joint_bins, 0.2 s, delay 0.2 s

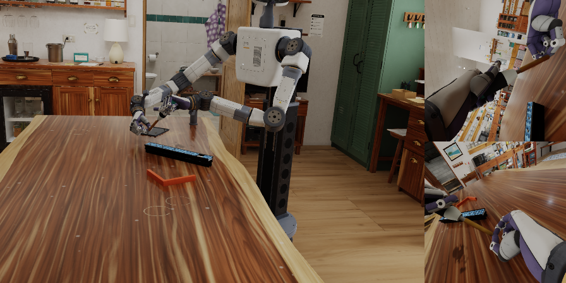R joints 37 32 -43 59 115 -49 -15, 623 -148 46, -22 82 -53, 97 26 0, 0, tips 18 41 106, 19 53 107, 7 45 62, -10 43 56, -22 42 51. L joints 29 10 -53 94 -39 -46 26, 642 -25 149, 81 20 -54, -53 64 -55, 0, tips 67 -95 78, 21 -32 80, 6 -26 65, -11 -25 57, -27 -27 51. Torso joints 702. Base. Camera 1687 1488 574, -64 -72 -28, -76 65 5

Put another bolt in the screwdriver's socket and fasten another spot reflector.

121 129 133 136 128 139 126 0 128 128 128 128 128 128 128 128 128 128 128 128 128 128 128 129 123 130 126 131 118 125 0 128 128 128 128 128 128 128 128 128 128 128 128 128 128 128 128 128 128 128
